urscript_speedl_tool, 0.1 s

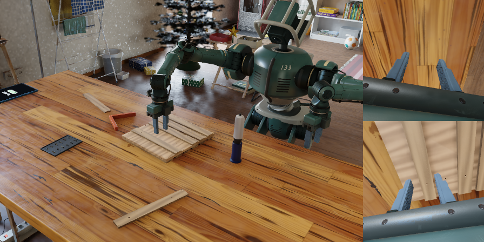R -71 738 1373, 2 100 0, 69 -2 73, 42. L 507 697 1213, 0 100 1, 77 0 63, 54. Base. Camera 1592, 1 45 89, 100 -2 0

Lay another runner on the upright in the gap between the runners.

speedl(in_tool([0.000, 0.000, 0.000, 0.00, 0.00, 0.00]), a=5) # right
rq_move(157) # right
speedl(in_tool([0.000, 0.000, 0.000, 0.00, 0.00, 0.00]), a=5) # left
rq_move(129) # left
set_base([-0.001, -0.001, 0.04])
